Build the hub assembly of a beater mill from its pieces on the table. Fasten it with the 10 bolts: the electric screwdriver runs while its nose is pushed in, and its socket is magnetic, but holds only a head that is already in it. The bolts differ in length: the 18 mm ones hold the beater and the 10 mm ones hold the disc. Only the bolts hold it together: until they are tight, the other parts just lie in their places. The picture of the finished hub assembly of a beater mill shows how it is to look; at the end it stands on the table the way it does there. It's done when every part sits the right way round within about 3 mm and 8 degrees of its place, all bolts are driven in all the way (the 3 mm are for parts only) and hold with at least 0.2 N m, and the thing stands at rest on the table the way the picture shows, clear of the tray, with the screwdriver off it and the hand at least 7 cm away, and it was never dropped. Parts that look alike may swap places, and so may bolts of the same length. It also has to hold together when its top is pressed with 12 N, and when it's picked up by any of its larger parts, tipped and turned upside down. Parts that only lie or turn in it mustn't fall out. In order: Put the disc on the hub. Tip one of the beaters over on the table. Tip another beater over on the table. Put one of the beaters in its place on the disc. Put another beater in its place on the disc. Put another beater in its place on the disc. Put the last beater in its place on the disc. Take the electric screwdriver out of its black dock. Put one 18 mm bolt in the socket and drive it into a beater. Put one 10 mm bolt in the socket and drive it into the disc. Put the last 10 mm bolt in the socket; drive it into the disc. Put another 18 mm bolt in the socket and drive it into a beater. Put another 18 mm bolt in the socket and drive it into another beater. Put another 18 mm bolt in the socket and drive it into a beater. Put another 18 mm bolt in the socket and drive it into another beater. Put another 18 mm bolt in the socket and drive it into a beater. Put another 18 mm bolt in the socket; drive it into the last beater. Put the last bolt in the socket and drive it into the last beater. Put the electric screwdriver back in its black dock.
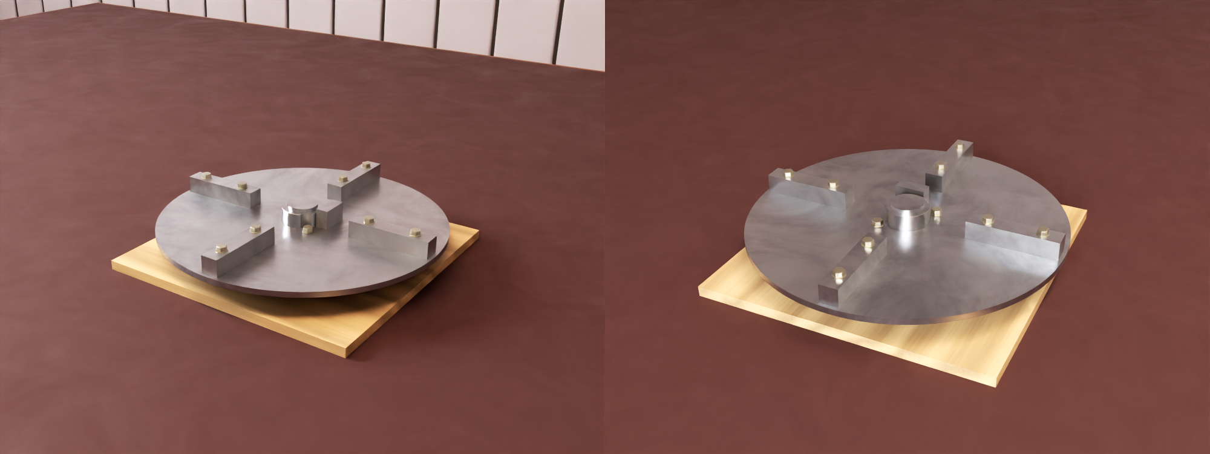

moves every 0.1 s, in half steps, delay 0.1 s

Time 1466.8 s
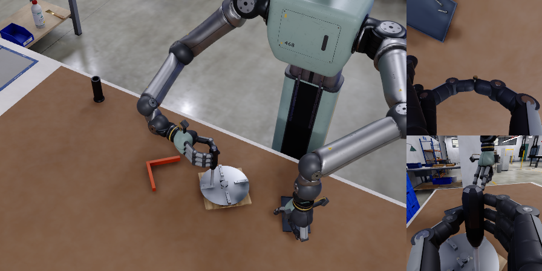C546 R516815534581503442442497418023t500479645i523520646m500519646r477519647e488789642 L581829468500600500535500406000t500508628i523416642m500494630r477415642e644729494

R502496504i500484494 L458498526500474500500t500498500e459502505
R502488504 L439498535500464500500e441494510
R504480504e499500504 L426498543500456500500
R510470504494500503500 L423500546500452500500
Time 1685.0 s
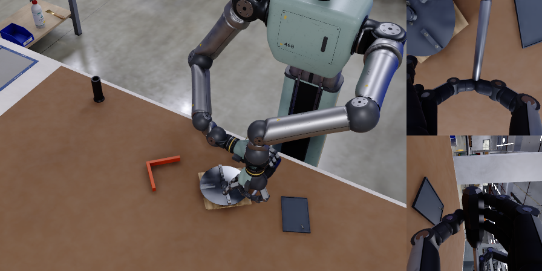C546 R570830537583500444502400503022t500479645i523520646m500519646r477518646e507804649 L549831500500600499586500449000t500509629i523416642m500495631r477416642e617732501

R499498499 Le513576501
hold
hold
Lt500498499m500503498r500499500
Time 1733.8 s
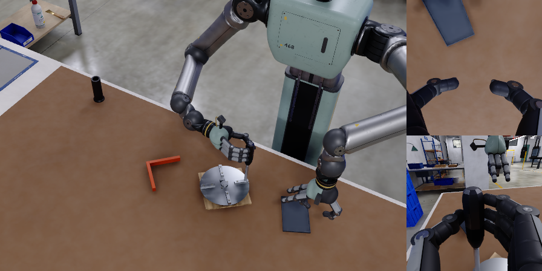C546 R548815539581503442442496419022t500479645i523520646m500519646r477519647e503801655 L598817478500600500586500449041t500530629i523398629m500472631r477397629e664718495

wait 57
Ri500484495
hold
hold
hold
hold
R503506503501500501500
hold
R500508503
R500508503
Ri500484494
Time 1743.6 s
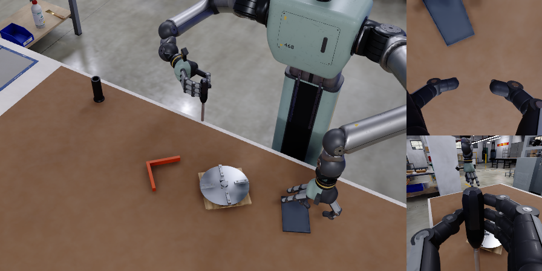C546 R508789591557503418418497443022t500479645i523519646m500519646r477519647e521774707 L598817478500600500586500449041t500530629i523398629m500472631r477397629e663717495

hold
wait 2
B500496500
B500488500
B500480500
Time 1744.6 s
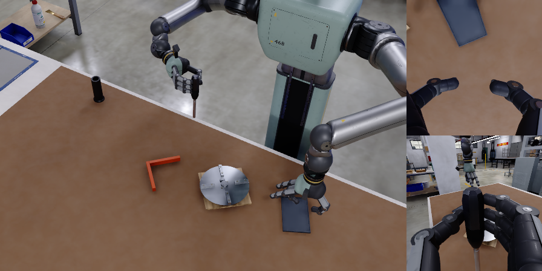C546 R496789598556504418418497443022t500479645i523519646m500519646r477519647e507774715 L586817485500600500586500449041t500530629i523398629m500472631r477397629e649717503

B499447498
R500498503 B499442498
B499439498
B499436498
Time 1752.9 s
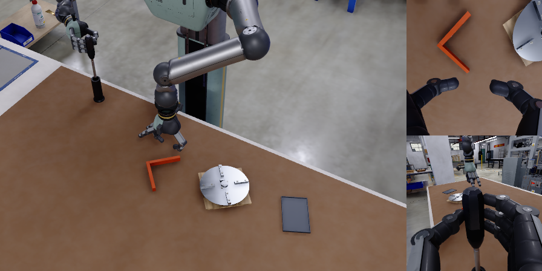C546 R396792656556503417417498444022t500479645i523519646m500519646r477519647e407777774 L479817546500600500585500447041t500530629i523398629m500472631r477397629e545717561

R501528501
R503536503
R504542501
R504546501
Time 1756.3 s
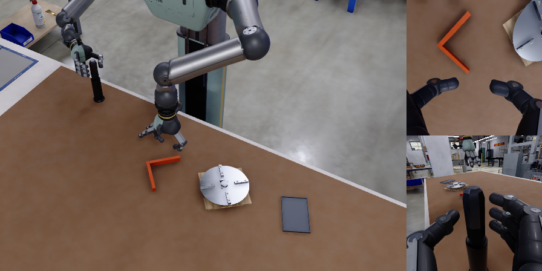C546 R396821656556503417417498444050t500466645i523533646m500533646r477533646e400780768 L479817546500600500585500447041t500530629i523398629m500472631r477397629e545717561

hold
hold
hold
R499498504
R495498511
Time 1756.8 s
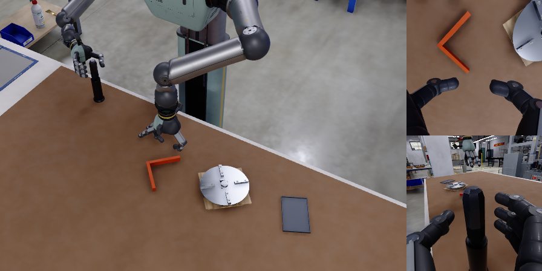C546 R396821656556503417417498444059t500461645i523538646m500538646r477538647e400780768 L479817546500600500585500447041t500530629i523398629m500472631r477397629e545717561

R488498521
R484498531
R477498544
R473498552
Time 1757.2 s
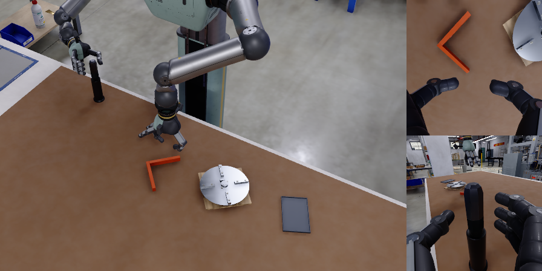C546 R392821662556503417417498444059t500461645i523538646m500538646r477538647e398776770 L479817546500600500585500447041t500530629i523398629m500472631r477397629e545717561

R473500549
R477500542
R485498530
R491496519
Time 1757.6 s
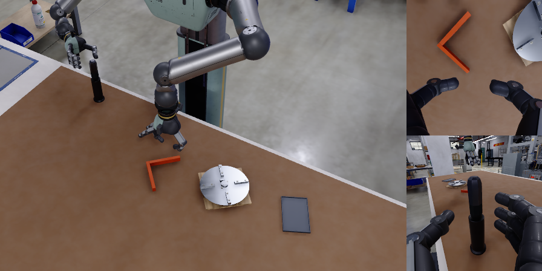C546 R386821671556503417417498444059t500461645i523538646m500538646r477538647e395771772 L479817546500600500585500447041t500530629i523398629m500472631r477397629e545717561

R496496510
R499498504
hold
hold
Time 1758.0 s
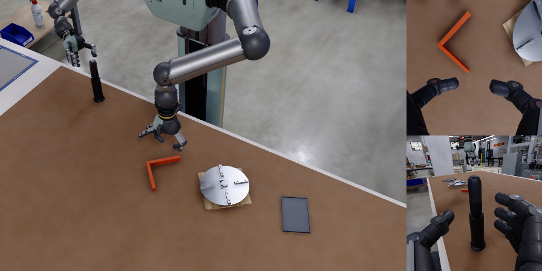C546 R385821672556503417417498444059t500461645i523538646m500538646r477538647e394770772 L479817546500600500585500447041t500530629i523398629m500472631r477397629e545717561

hold
hold
hold
hold
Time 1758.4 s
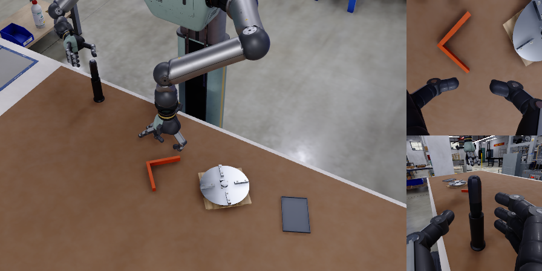C546 R385821672556503417417498444059t500461645i523538646m500538646r477538647e394770772 L479817546500600500585500447041t500530629i523398629m500472631r477397629e545717561

hold
hold
hold
hold
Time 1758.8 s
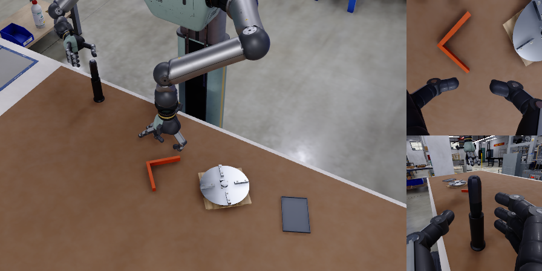C546 R385821672556503417417498444059t500461645i523538646m500538646r477538647e394770772 L479817546500600500585500447041t500530629i523398629m500472631r477397629e545717561

done
